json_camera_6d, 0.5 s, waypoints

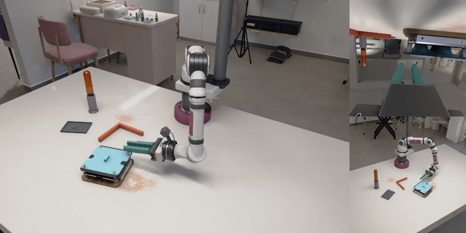R -162 104 988, -95 -6 32, -31 51 -81, 17. Camera 1455, 0 -85 -53
{"arm": {"position": [-0.162, 0.104, 0.988], "rotation": [0.111, 0.860, 0.499, -0.307, 0.507, -0.806], "gripper": 0.017}}

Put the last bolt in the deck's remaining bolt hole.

{"arm": {"position": [-0.271, 0.014, 1.111], "rotation": [0.390, 0.812, 0.434, -0.208, 0.537, -0.818], "gripper": 0.021}}
